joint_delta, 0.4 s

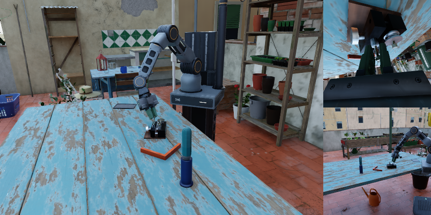R joints 17 41 102 49 45 -107, 543 -43 847, 21 50 -84, -81 57 14, 13. Torso joints 472. Base. Camera 1533 494 1277, -85 -42 -32, -43 90 -3

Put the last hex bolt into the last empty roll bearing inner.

R500515498510492486494 B500500500
